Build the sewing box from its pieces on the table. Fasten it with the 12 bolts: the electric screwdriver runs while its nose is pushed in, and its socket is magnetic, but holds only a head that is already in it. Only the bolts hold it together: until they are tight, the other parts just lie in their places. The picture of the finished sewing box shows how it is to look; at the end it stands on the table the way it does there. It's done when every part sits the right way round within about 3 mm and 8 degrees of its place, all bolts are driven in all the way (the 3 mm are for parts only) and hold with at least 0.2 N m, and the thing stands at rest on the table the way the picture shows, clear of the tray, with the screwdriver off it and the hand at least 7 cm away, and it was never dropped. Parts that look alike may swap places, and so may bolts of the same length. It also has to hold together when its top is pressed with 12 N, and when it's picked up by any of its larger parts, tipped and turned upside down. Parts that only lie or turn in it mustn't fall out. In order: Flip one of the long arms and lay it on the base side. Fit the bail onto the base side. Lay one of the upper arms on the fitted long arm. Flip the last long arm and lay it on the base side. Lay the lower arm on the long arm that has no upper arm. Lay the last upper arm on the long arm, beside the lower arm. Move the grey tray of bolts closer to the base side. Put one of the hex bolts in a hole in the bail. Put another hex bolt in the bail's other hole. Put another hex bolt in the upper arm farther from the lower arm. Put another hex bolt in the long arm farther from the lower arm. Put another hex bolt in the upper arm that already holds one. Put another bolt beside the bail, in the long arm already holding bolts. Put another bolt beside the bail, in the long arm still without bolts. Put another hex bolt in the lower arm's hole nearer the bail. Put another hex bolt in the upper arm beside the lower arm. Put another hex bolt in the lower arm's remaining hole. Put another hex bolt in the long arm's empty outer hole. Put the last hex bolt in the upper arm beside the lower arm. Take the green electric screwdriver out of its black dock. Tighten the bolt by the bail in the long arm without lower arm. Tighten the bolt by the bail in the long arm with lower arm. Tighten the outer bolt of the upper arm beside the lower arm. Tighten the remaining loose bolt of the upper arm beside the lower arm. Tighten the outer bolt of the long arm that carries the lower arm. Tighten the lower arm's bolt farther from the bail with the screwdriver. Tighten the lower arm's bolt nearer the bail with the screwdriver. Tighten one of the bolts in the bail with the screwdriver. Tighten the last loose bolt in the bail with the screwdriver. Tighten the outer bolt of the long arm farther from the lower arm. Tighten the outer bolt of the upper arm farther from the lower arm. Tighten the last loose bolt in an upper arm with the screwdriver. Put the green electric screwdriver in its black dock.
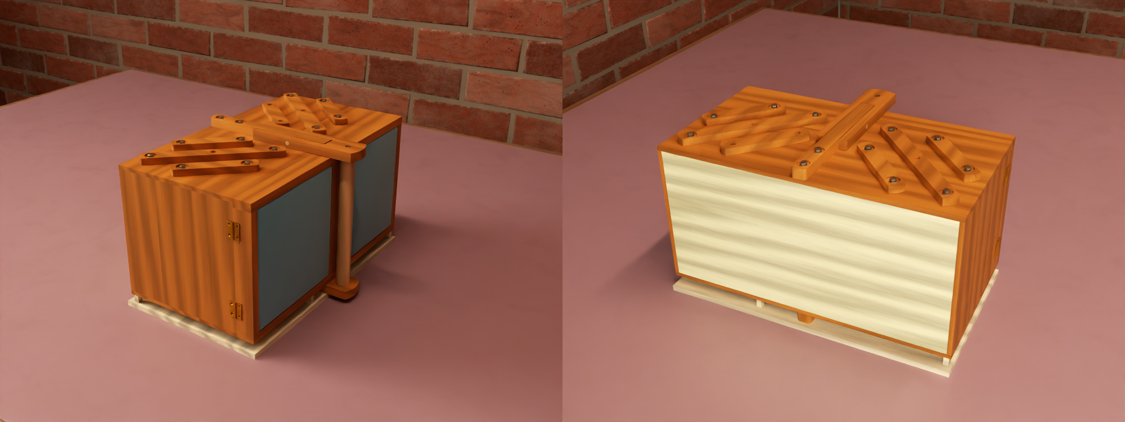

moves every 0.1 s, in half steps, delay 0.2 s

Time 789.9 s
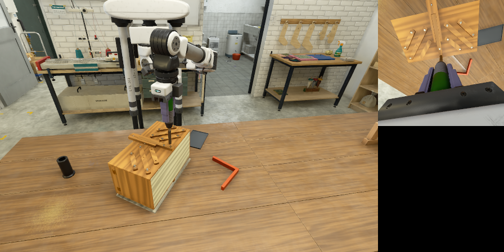C532 R483580388499600500536500593031e519551466

R502518500
R500520500
hold
hold
hold
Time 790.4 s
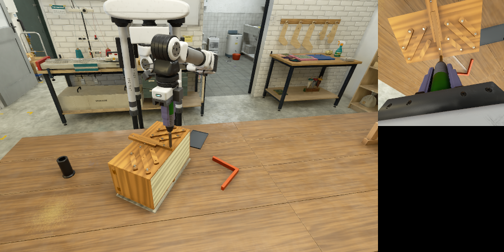C532 R484582388499600499536501593031e520553466

hold
R502510500
hold
R500510500
R500510500
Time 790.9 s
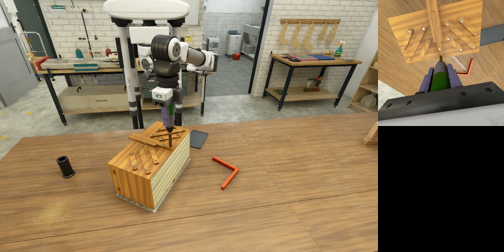C532 R484582388499600499536501593031e520553466

hold
hold
R500512500
hold
R500510500
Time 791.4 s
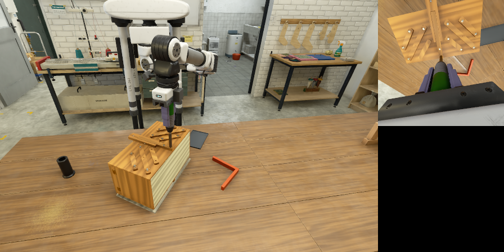C532 R484583388499600499536501593031e520553466

hold
hold
hold
R502510500
hold
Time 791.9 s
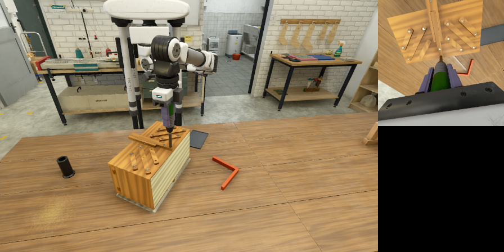C532 R484583388499600499536501593031e520553466

hold
R500510500
hold
hold
hold
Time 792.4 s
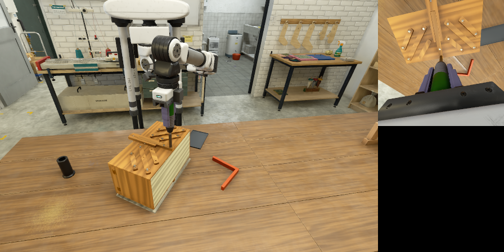C532 R484583388499600499536501593031e520553466

hold
R500510500
R500512500
hold
hold
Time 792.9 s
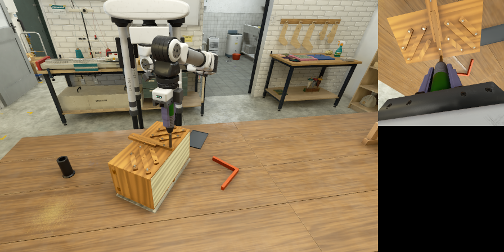C532 R484583388499600499536501593031e520553466

hold
hold
hold
R500512500
hold
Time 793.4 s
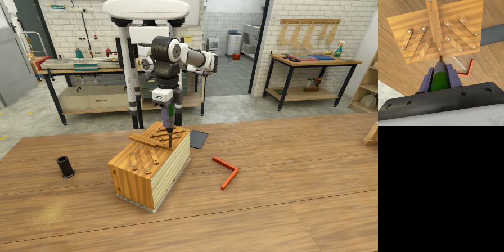C532 R484583388499600499536501593031e520553466

hold
hold
hold
hold
R502512500
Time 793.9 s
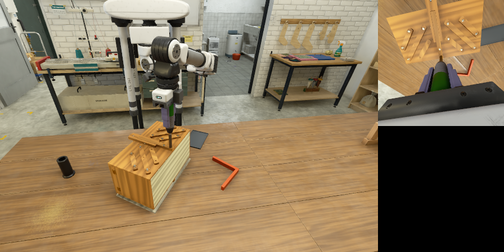C532 R484584388499600499536501593031e520554466

hold
hold
hold
hold
hold
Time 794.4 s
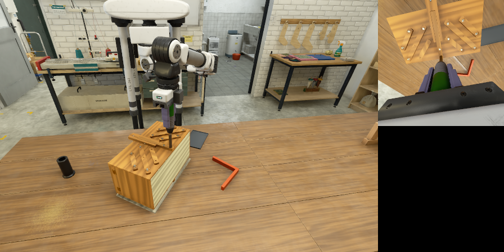C532 R484584388499600499536501593031e520554466

hold
R500512500
hold
hold
hold
